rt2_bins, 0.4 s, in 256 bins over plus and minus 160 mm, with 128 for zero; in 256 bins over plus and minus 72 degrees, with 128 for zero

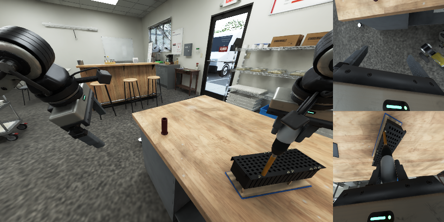R 433 -228 295, 36 -23 -91, 51 86 -1, 35. L 347 280 289, 42 0 -91, -78 -51 -36, 108. Base. Camera 129 22 478, 87 22 -45, 24 -97 0

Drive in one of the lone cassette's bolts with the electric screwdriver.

0 144 120 125 135 137 128 198 128 128 128 128 128 128 5 128 128 128
